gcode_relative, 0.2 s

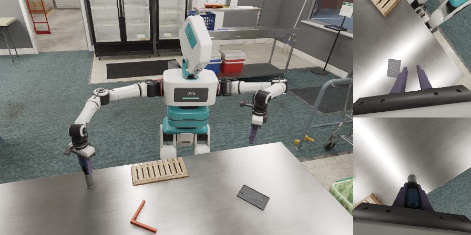R 485 -571 118, 0 0 -100, -53 -85 0, 30. L 430 300 263, -1 0 -100, -92 38 1, 32. Base. Camera 1381 -180 1035, -83 7 -55, 6 100 3

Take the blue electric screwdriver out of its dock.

T1 G91 G1 X0.0 Y0.0 Z9.6 A0.0 B0.0 C0.0 S0.0
